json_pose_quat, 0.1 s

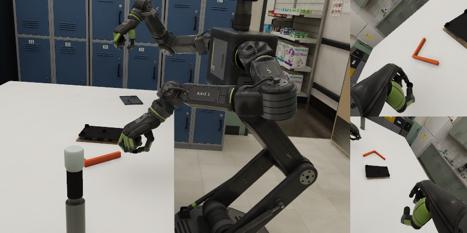R 444 -261 293, 0 0 -100, 86 50 0, 15, tips 17 26 106, 17 68 107, 7 43 74, -10 41 66, -21 40 59. L 445 318 62, 0 0 -100, -100 0 0, 4, tips 18 -34 106, 18 -60 108, 6 -45 63, -10 -43 56, -22 -42 51. Base. Camera 553 1269 507, -22 -92 -31, -98 21 7
{"right": {"position": [0.444, -0.261, 0.293], "rotation": [0.000, 0.498, 0.867, 0.000], "gripper": 0.015, "thumb": [0.017, 0.026, 0.106], "index": [0.017, 0.068, 0.107], "middle": [0.007, 0.043, 0.074], "ring": [-0.010, 0.041, 0.066], "little": [-0.021, 0.040, 0.059]}, "left": {"position": [0.445, 0.318, 0.062], "rotation": [0.001, -0.708, 0.707, 0.003], "gripper": 0.004, "thumb": [0.018, -0.034, 0.106], "index": [0.018, -0.060, 0.108], "middle": [0.006, -0.045, 0.063], "ring": [-0.010, -0.043, 0.056], "little": [-0.022, -0.042, 0.051]}, "base": [0.000, 0.000, 0.000]}

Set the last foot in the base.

{"right": {"thumb": [0.017, 0.025, 0.107], "index": [0.017, 0.069, 0.107]}, "left": {"position": [0.446, 0.267, 0.068], "rotation": [0.000, -0.708, 0.706, 0.003], "gripper": 0.000, "thumb": [0.019, -0.038, 0.104], "index": [0.018, -0.056, 0.105], "ring": [-0.011, -0.044, 0.055]}}
